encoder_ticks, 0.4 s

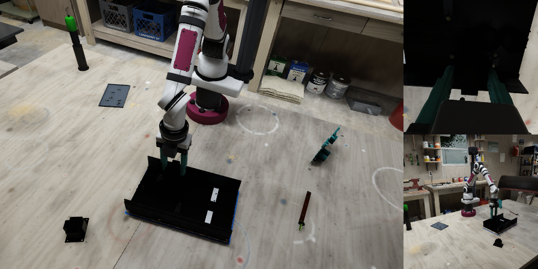R joints -5 31 110 -12 45 -13, 375 32 849, 0 0 -100, 10 -99 0, 42. Camera 760 214 1432, -67 -20 -72, -36 93 8
1992,2400,3304,1910,2565,1905,42

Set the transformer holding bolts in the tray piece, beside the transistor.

1992,2425,3308,1920,2532,1914,32
